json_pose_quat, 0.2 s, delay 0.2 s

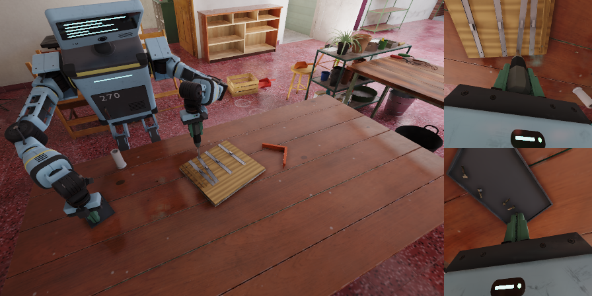R 641 -210 15, 1 0 -100, 10 99 1, 2. L 496 279 181, 0 0 -100, 0 -100 0, 34. Base. Camera 1260 88 766, -70 29 -66, 40 91 -3
{"right": {"position": [0.641, -0.210, 0.015], "rotation": [0.004, 0.053, 0.999, 0.002], "gripper": 0.002}, "left": {"position": [0.496, 0.279, 0.181], "rotation": [0.001, 1.000, 0.002, 0.001], "gripper": 0.034}, "base": [0.000, 0.000, 0.000]}

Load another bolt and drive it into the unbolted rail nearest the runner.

{"right": {"position": [0.641, -0.210, 0.014], "rotation": [0.004, 0.052, 0.999, 0.002], "gripper": 0.000}, "left": {"position": [0.497, 0.279, 0.178], "rotation": [0.002, 1.000, 0.002, -0.001], "gripper": 0.000}}
